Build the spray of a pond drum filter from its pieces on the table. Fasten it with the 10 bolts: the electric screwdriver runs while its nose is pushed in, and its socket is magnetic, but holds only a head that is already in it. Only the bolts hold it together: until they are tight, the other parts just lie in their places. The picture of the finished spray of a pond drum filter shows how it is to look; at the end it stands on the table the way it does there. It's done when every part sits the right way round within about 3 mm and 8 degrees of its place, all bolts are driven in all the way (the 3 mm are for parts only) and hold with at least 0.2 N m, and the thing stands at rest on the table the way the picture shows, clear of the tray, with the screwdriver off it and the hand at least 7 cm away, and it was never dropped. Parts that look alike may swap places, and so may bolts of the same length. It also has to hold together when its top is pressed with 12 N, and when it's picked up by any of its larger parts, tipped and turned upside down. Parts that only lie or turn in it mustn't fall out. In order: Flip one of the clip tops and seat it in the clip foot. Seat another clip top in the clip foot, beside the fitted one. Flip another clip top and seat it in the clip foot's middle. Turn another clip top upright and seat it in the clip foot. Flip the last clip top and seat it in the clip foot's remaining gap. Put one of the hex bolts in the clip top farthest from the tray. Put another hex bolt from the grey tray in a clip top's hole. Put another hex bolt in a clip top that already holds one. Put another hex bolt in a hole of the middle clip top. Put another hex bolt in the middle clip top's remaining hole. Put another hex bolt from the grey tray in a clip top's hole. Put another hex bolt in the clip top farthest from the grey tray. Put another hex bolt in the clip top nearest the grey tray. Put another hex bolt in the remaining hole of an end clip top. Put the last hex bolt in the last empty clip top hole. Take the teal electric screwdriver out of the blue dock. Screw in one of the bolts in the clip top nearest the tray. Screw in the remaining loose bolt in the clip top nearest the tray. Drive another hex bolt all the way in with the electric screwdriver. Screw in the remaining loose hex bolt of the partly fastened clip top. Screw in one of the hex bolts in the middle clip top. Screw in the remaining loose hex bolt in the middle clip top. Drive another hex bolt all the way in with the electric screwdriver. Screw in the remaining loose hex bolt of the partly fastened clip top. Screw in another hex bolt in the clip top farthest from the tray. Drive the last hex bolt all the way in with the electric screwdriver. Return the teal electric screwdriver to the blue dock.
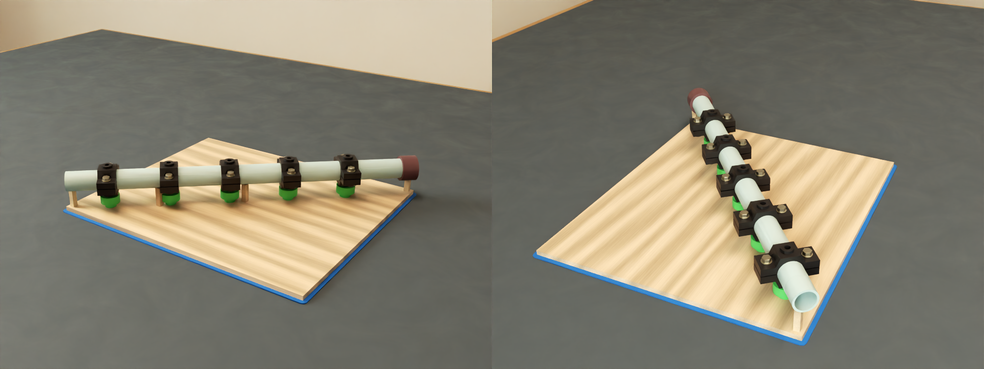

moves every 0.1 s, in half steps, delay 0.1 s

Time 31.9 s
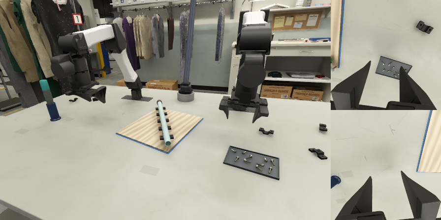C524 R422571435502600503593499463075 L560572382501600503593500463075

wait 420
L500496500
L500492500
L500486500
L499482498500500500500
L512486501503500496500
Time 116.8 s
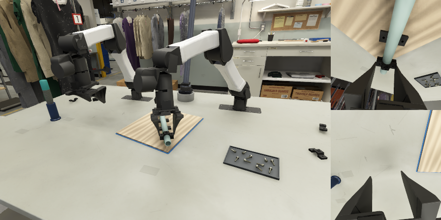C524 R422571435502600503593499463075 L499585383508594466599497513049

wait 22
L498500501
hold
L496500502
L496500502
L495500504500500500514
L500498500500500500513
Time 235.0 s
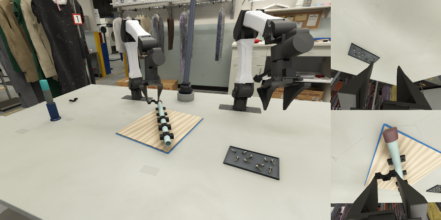C524 R487577448503593463600498502048 L591569389500593462600499498062

R529506511500486500500
R519508507
R511508506500498500500
R507510506
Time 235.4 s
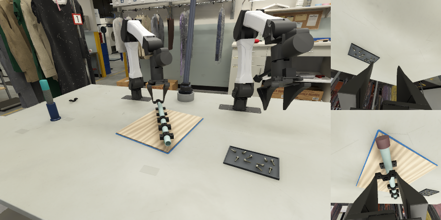C524 R492578450506593463599498510048 L591569389500593462600499498062

hold
hold
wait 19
R502506499
R505510497501500497500
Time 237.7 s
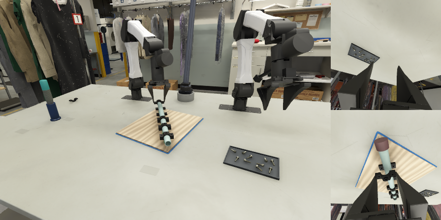C524 R493579450506593464599498510048 L591569389500593462600499498062

R505512497
R506514499501500497500
R504514498
R505512502
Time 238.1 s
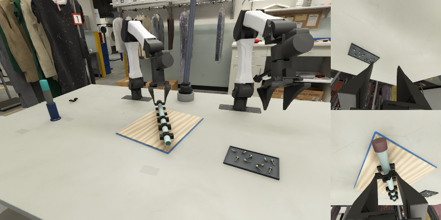C524 R493581450507593464599496510048 L591569389500593462600499498062

R505510502
R505510502
R505510502
R503510501
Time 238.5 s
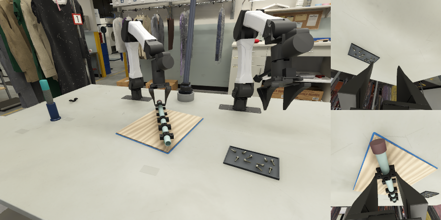C524 R494582450507593464599496510048 L591569389500593462600499498062

R501512502
R501512502
R500510500
R503506501500500500500
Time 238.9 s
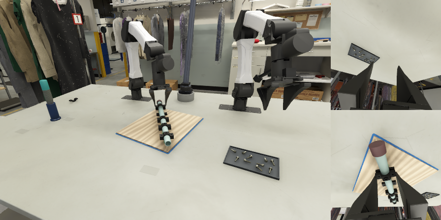C524 R494584450507593464599496510048 L591569389500593462600499498062

hold
hold
R500504500
hold
hold
R501504502
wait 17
R502504499
R502506499
hold
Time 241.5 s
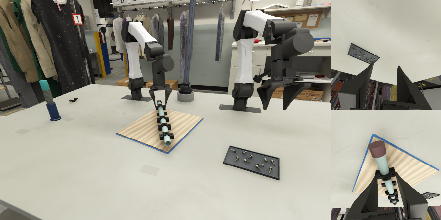C524 R494584450507593464599496510048 L591569389500593462600499498062

hold
R502504499500500500514
R502504499500500500512
hold
hold
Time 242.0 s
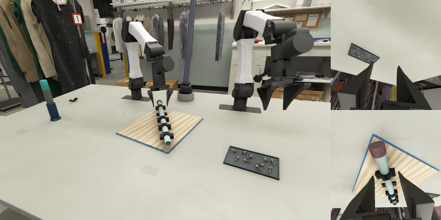C524 R494585450507593464599496510061 L591569389500593462600499498062

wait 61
R502496499
R500486500
R500478500
R503474501
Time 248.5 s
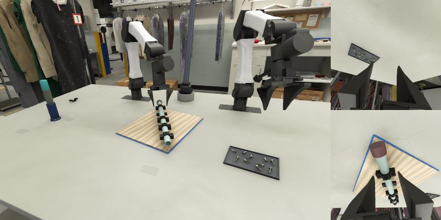C524 R494584450507593465599496510060 L591569389500593462600499498062

R500468496
R497462493497502499500
R482454486496508500500
R459450479494518501500
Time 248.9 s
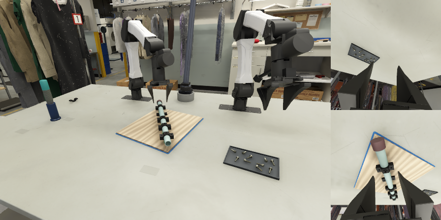C524 R494578450507593464600496509060 L591569389500593462600499498062

R431466466492530502500
R407488457490538502500
R393506460491542504500
R385512468491544504500
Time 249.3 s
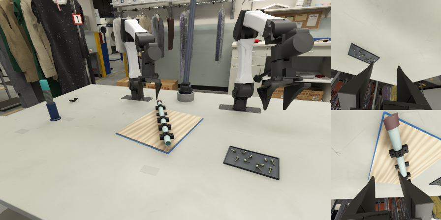C524 R479573442497591458599498488060 L591569389500593462600499498062

R383514477491544504500
R380514485491546504500
R384514497491546504500
R385514505492546506500
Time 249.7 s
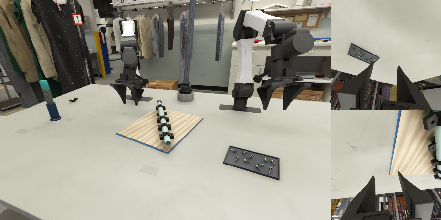C524 R455576438481588457591499459060 L591569389500593462600499498062

R385514514493546508500
R383514524493546508500
R386514534493546508500
R391514540493548508503
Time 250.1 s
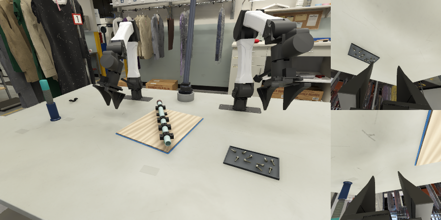C524 R432579441464585461575501433060 L591569389500593462600499498062

R391514545493548508500
R391514547495546509500
R388508548495546509500
R389502546493548510500
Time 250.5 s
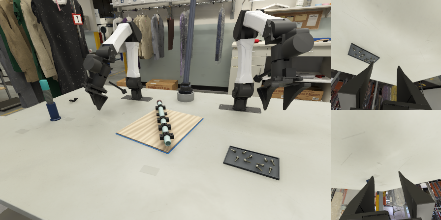C524 R410581449448581472550502414063 L591569389500593462600499498062

R389502550493548510500
R393502555495546509500
R396498562496544511500
R401496566496544511500
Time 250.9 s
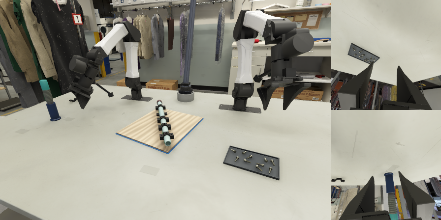C524 R389582460437576487521501402063 L591569389500593462600499498062

R409498574496544511500
R414498580496542511500
R418498589499542512500
R423498594499542512500
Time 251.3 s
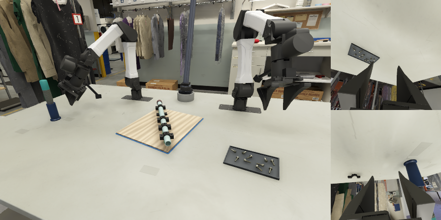C524 R371581474430571504493499400063 L591569389500593462600499498062

R430500597501540511500
R438500602500540509500
R447500600500538509500
R456500594500534509500
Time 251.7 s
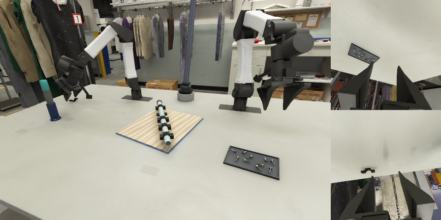C524 R358581494429566524466498406063 L591569389500593462600499498062

R466504582501530506500
R476508571503524505500
R484510556502518504500
R491512542502514504500
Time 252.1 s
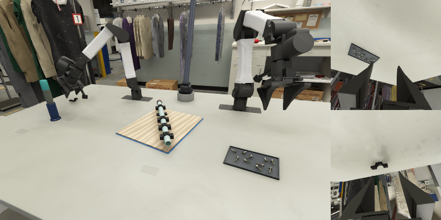C524 R352582509432563537450497413063 L591569389500593462600499498062

R497516526
R500520513
R501516506499502498500
R502512504
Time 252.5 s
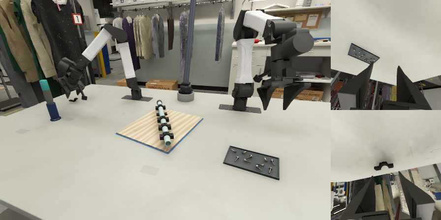C524 R351585513433562540446496416063 L591569389500593462600499498062

R503508501
hold
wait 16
R501508502
R500514500
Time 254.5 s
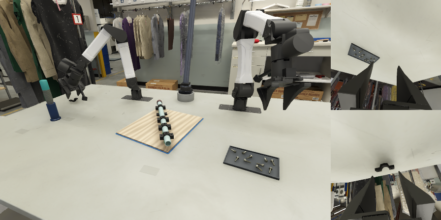C524 R351585513433563540446496416063 L591569389500593462600499498062

R500520500
R501524502
R502522499
R502518504
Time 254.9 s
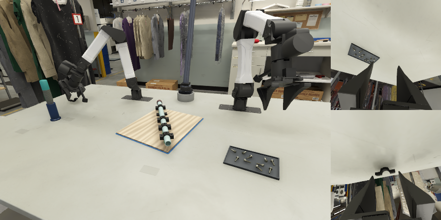C524 R351589513433563540446496416063 L591569389500593462600499498062

R500514500
hold
hold
R503506501500500500482
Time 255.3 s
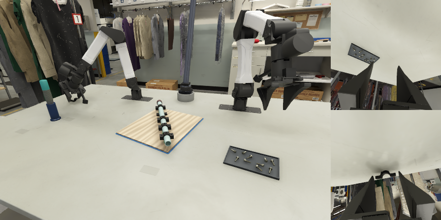C524 R351590513433563540446496416063 L591569389500593462600499498062

hold
hold
R501504502502500499495
hold
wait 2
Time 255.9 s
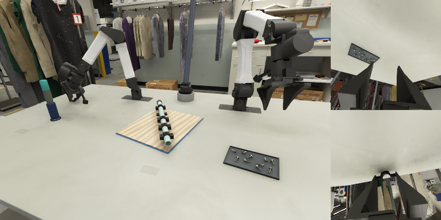C524 R351591513433562540446496416048 L591569389500593462600499498062

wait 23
R500500500
R500492500500500500500
R499484503
R497476499
R497472495500498500500
R500476482497490495500
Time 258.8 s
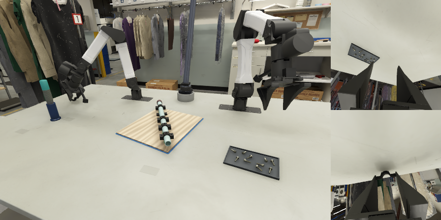C524 R351589513433563540446497416048 L591569389500593462600499498062

R506478471494484487500
R517474457492476477500
R530470446489470468500
R545466441486464460500
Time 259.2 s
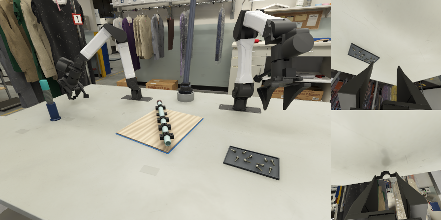C524 R353586508437570532454499411048 L591569389500593462600499498062

R560470439484464452500
R569482445484468448500
R571498453485472445500
R571516462489478443500
